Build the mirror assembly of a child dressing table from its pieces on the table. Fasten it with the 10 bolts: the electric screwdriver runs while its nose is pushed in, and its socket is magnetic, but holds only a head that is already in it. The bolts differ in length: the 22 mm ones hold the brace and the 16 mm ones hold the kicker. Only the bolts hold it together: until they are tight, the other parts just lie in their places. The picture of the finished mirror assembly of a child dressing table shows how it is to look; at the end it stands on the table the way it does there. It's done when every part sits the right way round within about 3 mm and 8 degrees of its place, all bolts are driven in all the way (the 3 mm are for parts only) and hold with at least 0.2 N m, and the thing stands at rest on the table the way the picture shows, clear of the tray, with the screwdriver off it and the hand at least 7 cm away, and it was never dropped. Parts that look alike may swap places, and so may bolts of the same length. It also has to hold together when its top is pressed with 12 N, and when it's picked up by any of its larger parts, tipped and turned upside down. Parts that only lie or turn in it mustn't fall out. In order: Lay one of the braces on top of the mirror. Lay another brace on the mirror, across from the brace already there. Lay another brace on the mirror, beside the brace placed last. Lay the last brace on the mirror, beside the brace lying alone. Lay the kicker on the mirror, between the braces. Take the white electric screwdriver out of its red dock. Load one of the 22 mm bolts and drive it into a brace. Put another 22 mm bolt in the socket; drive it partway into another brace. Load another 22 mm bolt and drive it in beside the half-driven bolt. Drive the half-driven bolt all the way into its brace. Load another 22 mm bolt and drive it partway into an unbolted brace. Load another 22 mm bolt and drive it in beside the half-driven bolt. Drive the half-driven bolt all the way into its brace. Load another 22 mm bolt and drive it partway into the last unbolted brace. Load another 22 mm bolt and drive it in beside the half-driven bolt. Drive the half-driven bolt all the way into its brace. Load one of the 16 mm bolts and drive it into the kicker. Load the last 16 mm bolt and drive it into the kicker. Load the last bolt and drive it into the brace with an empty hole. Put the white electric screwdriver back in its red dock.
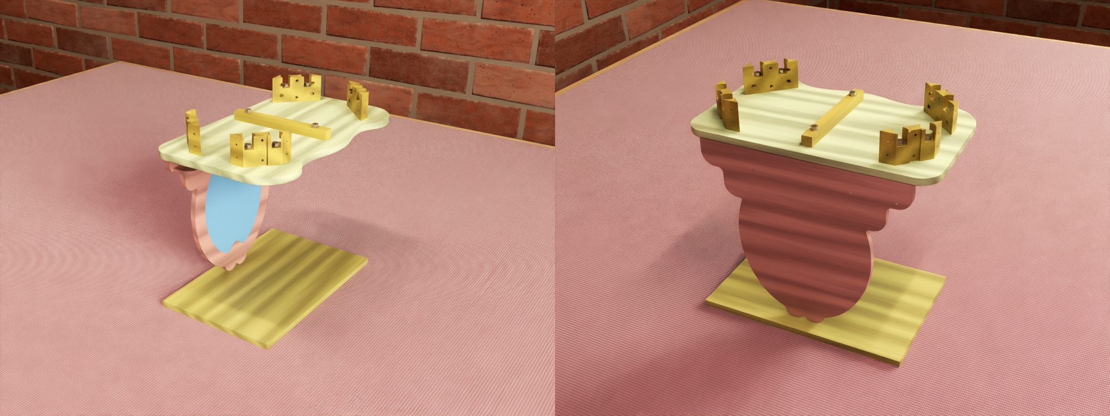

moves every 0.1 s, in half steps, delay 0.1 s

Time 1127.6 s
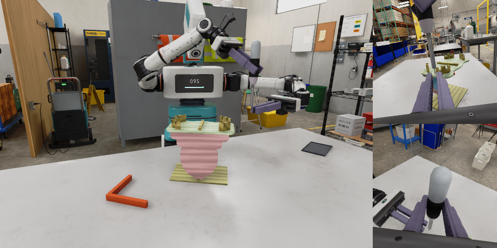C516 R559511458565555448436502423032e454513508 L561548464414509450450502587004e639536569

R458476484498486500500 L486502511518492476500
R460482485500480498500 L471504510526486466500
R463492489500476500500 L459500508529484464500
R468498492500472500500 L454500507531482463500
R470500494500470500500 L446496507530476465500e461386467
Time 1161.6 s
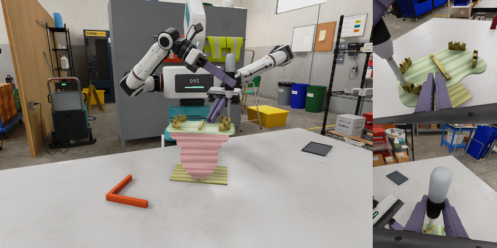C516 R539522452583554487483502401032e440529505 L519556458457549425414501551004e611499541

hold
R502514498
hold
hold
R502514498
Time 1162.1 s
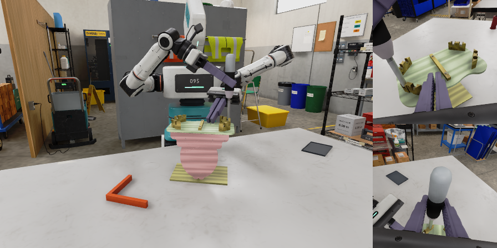C516 R539522452583554487483502401032e440529505 L519556458457549425414501551004e611499541

hold
R502514498
hold
hold
R502514498
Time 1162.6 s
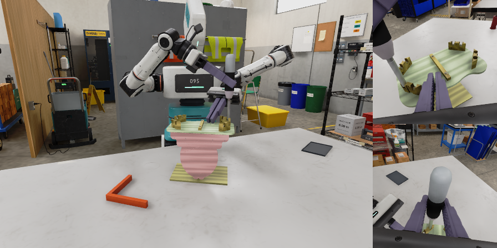C516 R539522452584553487483502401032e440529505 L519556458457549425414501551004e611499541

hold
hold
hold
hold
R502514498
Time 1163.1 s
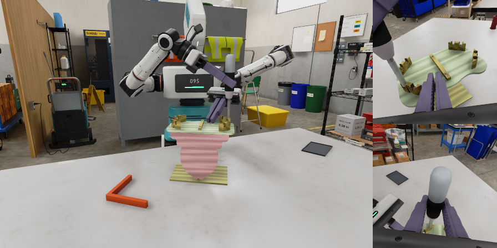C516 R539522452584553487483502401032e440529505 L519556458457549425414501551004e611499541

hold
R502514498
hold
R502514498
hold
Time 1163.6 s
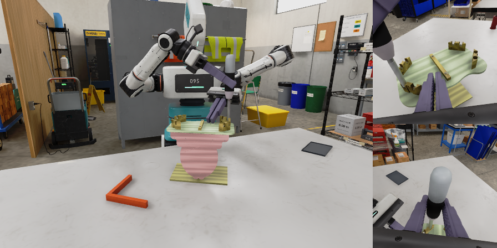C516 R539523452584553487483502401032e440530505 L519556458457549425414501551004e611499541

R502516498
hold
hold
hold
hold
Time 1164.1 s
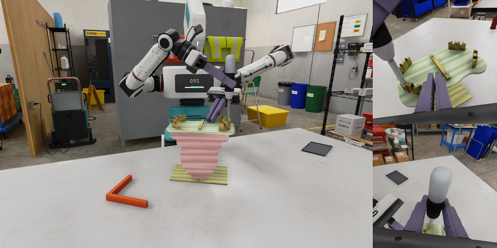C516 R538523452584553487483502401032e439530505 L519556458457549425414501551004e611499541

hold
hold
hold
hold
R502514498
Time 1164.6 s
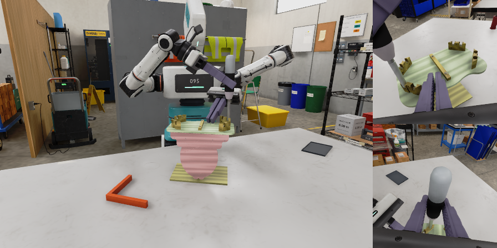C516 R538523452584553487483502401032e439530505 L519556458457549425414501551004e611499541

hold
R502514498
hold
R502516498
hold
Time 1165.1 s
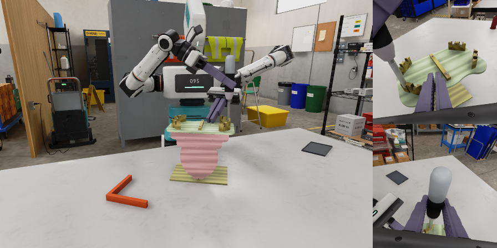C516 R538523452584553487484502401032e439530505 L519556458457549425414501551004e611499541

R502514498
hold
hold
R502514498
hold
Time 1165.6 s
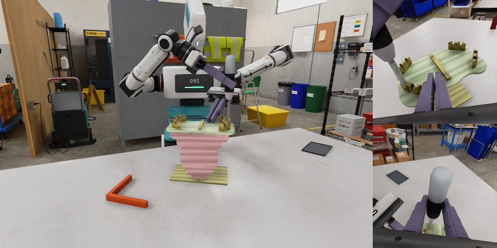C516 R539523452584553487484501401032e439530505 L519556458457549425414501551004e611499541

hold
R502516498
hold
hold
hold
R502514498
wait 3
Re480474504
hold
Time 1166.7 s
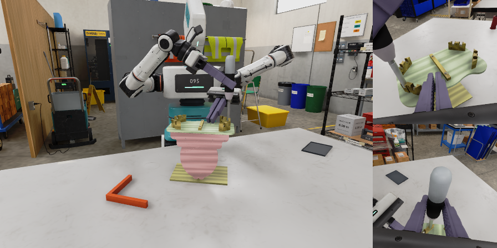C516 R538523452584553487483501401032e439530505 L519556458457549425414501551004e611499541

hold
R502516498
hold
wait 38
R502512498
R502510498
